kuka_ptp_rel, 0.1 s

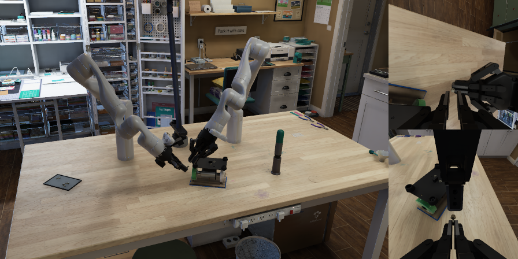R joints -35 49 -48 105 -18 38 104, 502 -150 139, 0 70 -71, 100 0 0, 3. L joints 12 41 -30 89 -17 35 -19, 504 -97 176, 1 -57 -82, 1 -82 57, 14. Camera 1773 -578 891, -86 33 -39, 35 94 1

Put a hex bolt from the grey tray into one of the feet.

R: GRIP(2.1)
L: PTP_REL {A1 0.50, A2 0.58, A3 0.12, A4 0.05, A5 0.02, A6 -0.76, A7 -0.02}
